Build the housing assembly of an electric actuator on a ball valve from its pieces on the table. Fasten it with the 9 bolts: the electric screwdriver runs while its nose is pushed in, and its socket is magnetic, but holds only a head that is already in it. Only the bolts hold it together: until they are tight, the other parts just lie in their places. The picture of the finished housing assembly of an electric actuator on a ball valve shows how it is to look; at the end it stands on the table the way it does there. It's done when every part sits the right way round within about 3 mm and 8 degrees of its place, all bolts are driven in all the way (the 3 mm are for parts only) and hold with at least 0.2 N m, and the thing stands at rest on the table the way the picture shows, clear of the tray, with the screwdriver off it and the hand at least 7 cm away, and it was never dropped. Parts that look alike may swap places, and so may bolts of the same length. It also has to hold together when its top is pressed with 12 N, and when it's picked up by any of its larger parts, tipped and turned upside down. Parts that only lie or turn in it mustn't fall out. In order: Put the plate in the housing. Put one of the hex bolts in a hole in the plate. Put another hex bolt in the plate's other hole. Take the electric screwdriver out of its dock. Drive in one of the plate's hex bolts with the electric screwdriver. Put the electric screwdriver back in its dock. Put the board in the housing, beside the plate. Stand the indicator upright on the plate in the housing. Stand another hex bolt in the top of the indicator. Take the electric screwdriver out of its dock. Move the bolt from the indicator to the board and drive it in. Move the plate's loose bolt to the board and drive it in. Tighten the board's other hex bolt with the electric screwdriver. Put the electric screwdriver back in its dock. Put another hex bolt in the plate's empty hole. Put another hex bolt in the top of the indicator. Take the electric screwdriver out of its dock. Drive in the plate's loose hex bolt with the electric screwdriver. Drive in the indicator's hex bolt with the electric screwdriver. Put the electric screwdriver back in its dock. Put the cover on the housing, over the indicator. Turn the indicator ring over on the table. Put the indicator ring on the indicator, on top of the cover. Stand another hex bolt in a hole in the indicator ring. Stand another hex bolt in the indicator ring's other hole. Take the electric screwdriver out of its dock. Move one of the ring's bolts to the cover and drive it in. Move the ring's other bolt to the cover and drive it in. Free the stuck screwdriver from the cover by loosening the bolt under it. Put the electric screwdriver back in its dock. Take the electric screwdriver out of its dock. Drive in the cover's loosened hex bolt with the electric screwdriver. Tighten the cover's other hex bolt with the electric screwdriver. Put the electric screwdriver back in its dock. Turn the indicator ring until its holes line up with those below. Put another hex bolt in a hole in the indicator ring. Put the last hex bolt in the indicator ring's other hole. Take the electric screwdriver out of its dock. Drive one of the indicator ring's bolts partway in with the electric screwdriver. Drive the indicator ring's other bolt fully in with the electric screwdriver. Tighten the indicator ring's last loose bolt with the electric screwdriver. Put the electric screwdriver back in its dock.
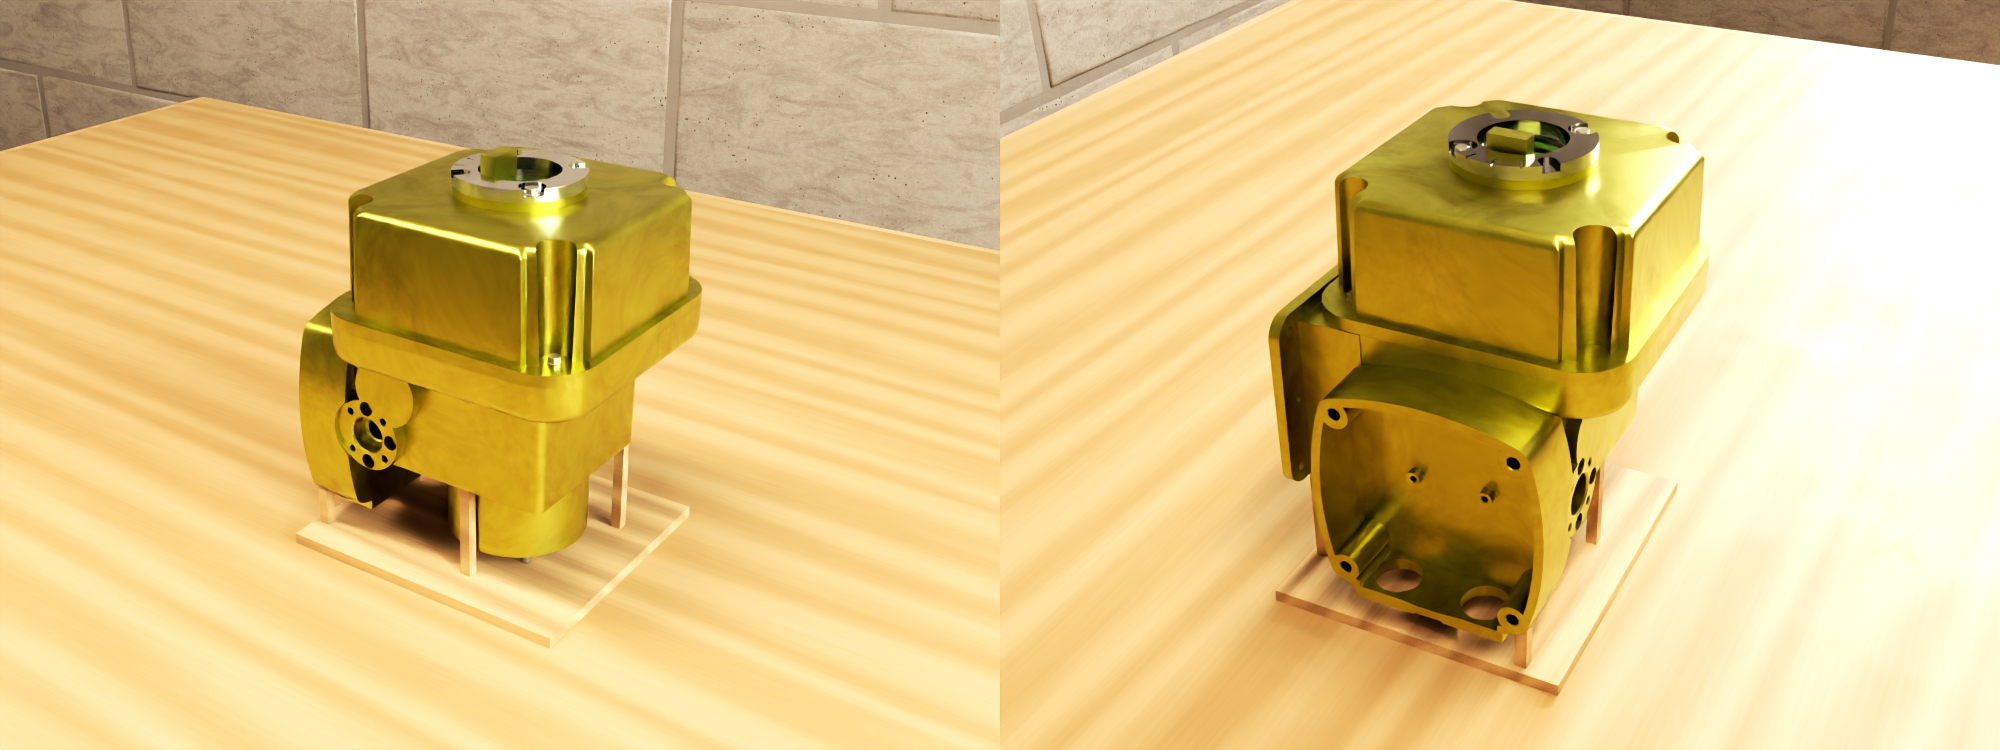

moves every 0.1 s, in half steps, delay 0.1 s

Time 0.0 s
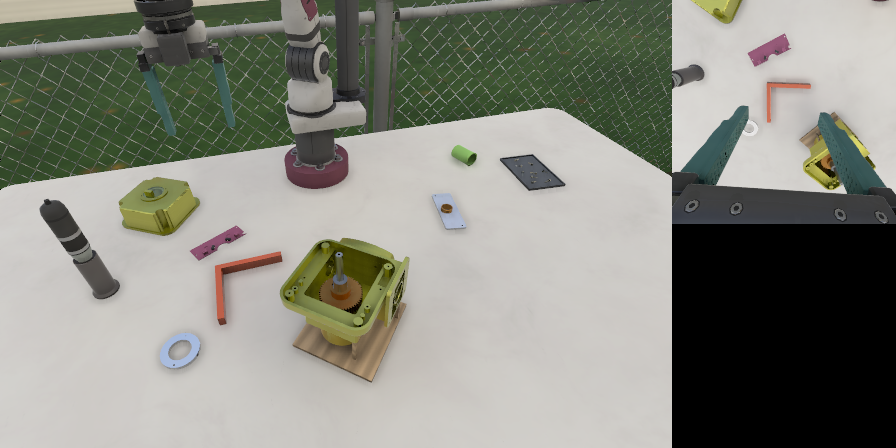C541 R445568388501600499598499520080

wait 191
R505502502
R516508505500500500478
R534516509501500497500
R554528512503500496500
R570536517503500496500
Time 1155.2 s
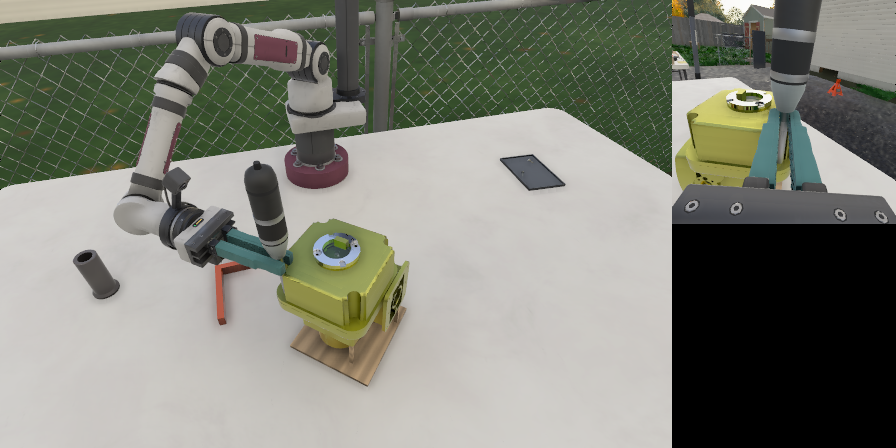C541 R481590334592504462462501407009

R500500500498474501500
R499500498498486501500
hold
hold
hold
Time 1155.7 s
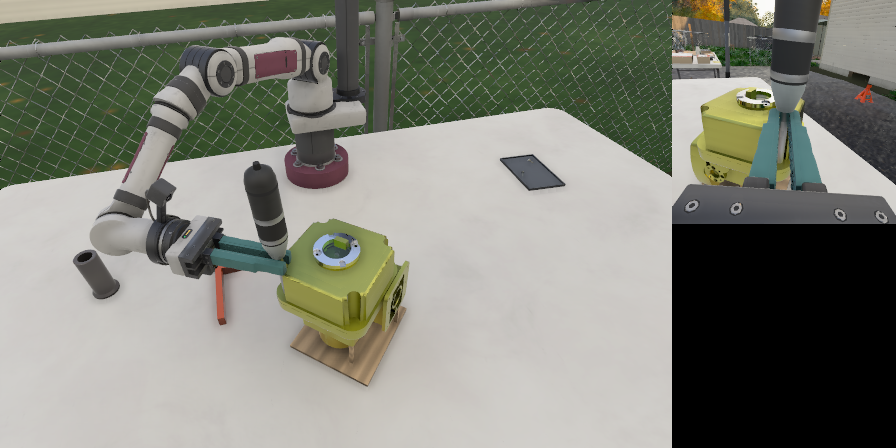C541 R481590335597505474474501403009

hold
R499500498497500499514
R499500498497500499513
hold
hold
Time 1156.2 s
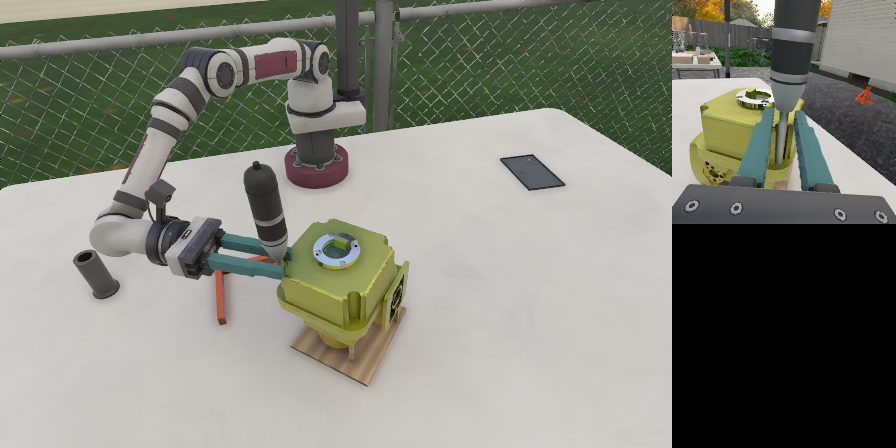C541 R481590335597504474474500403022

hold
hold
hold
hold
hold
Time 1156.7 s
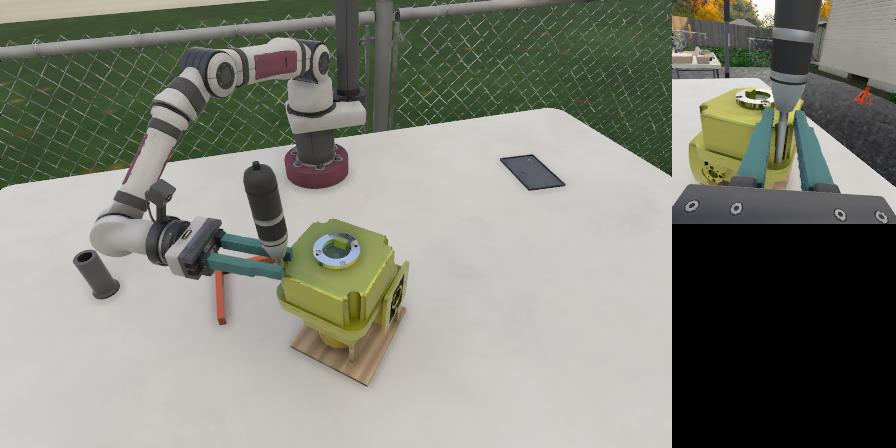C541 R481590335597504474474500403022

R500498500500502500500
R502498499500514500500
R501500497500528500500
R501500497500536500500
R499500498501538502500
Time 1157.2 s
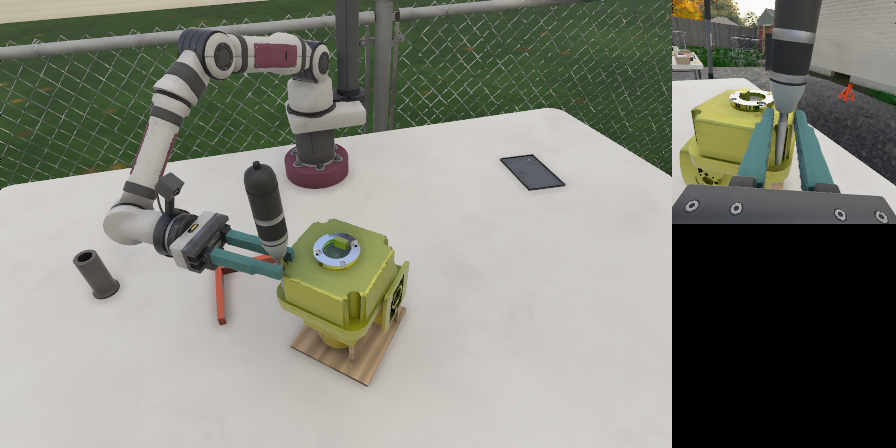C541 R481589334591504458458500409022

R499500498501540502500
R498500496500540500500
R500500496500538500500
R500500496502538499500
R499500498502538499500
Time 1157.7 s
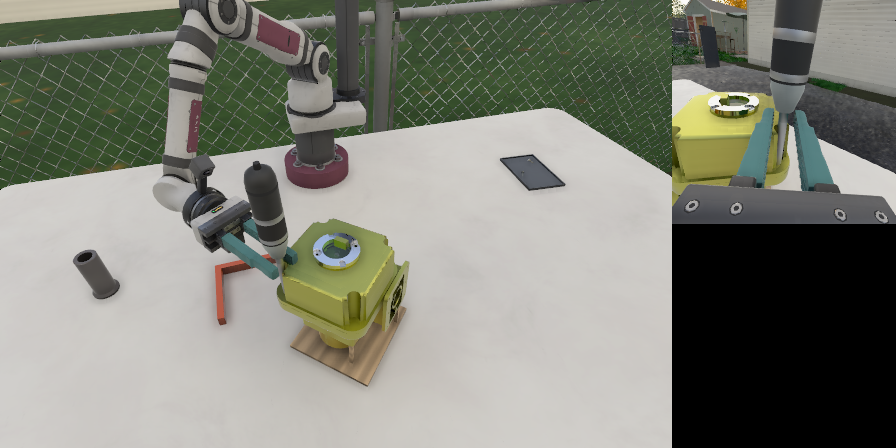C541 R480590333569504428428500431022

R497500499500538500500
R497500499500538500500
R499498498500540500500
R499500498500540500500
R497500499500538500500
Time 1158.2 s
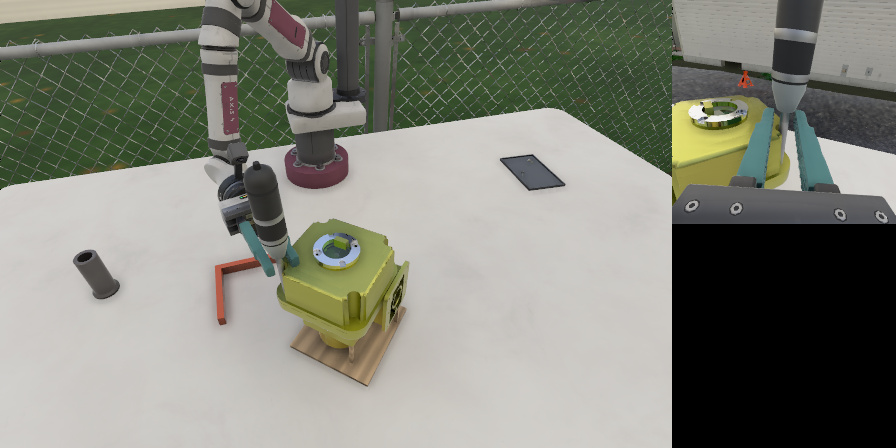C541 R480590333540504408408501460022

R497500499500526500500
R497500499500512500500
hold
hold
hold
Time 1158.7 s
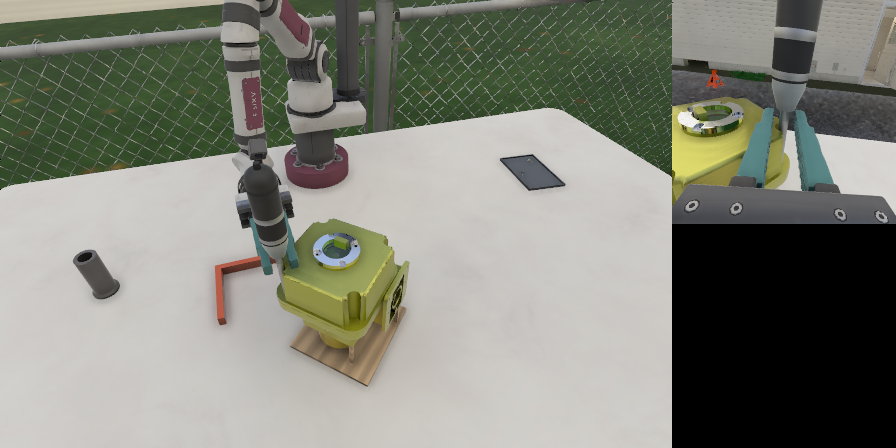C541 R479590333528504404404501472022

hold
hold
hold
hold
hold
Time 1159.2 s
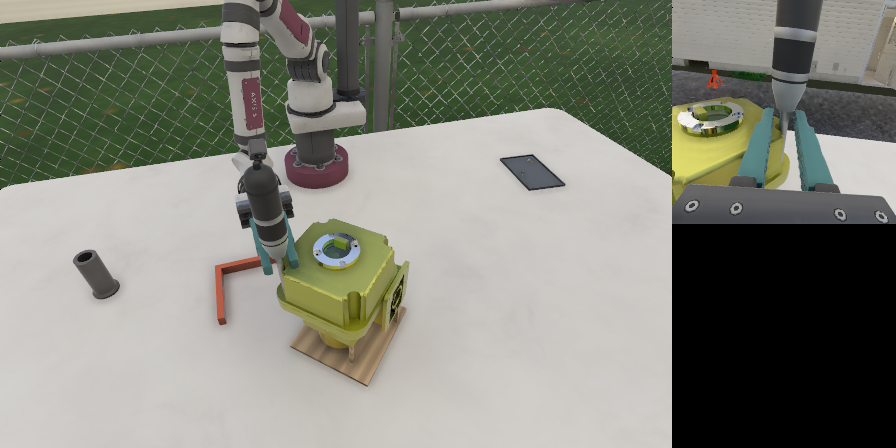C541 R479590333528504404404501472022

R500500500500500500478
hold
hold
hold
hold
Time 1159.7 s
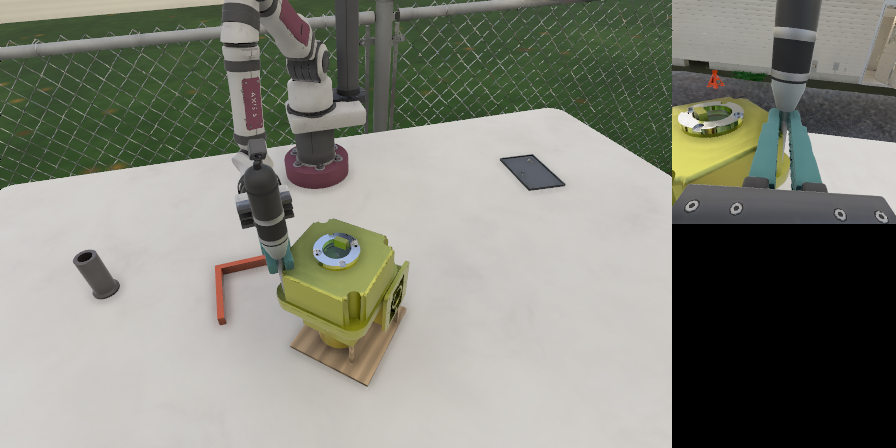C541 R479590333528504404404501472010

hold
hold
hold
hold
hold
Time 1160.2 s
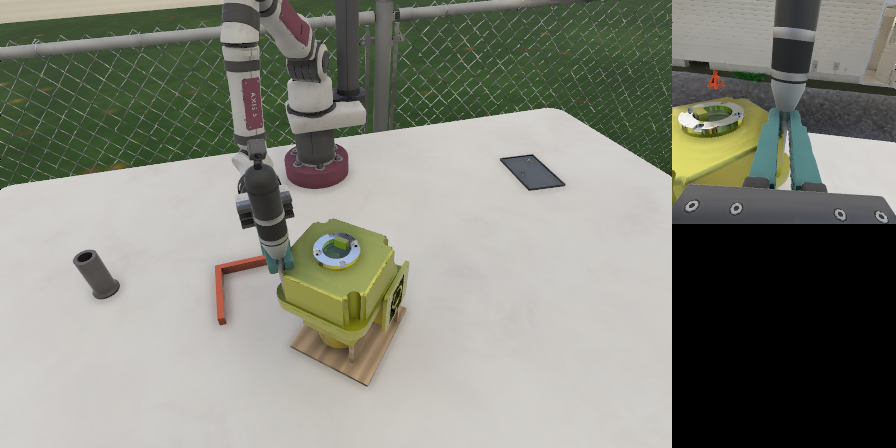C541 R479590333528504404404502472009

hold
hold
R500500500499496503500
R502498499501484502500
R502498499501474502500
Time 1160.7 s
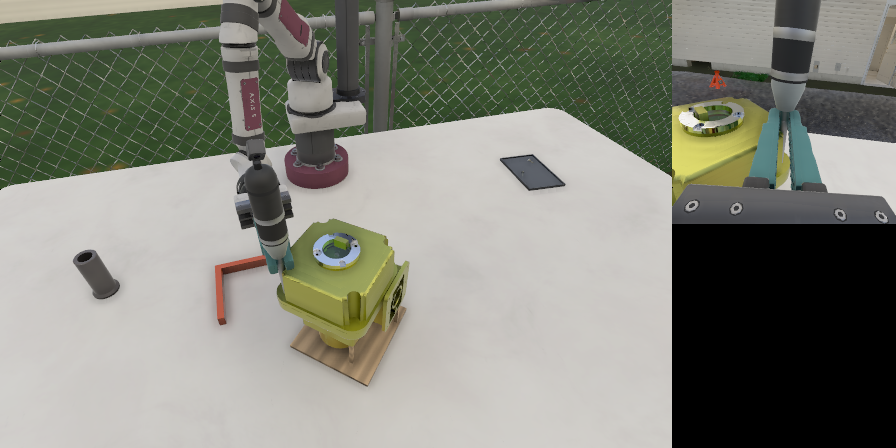C541 R479590333533505406406502467010

R502498499499470503500
R502498499498470501500
R502500499498472501500
R500500500498472501500
R500498500499472503500
